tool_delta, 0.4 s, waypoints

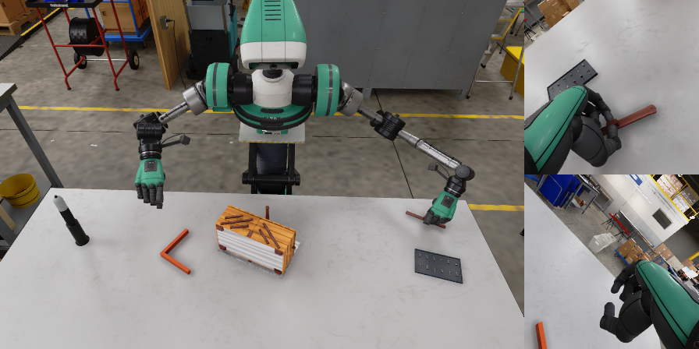R -302 762 673, 0 93 -37, 21 -36 -91, 8, tips 18 31 107, 18 63 108, 7 44 74, -10 40 66, -21 39 60. L 609 1044 843, -17 98 12, 51 -1 86, 0, tips 18 -37 106, 19 -56 107, 7 -45 63, -10 -43 56, -22 -42 51. Base. Camera 1053, -1 69 73, 100 1 0

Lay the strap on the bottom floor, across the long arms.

R500500500500500500501t500500500i500500500m500499500r500500500l500500500 L610414440493500538500t500497498i501504498m500500500r500500500l501501500 B500500500
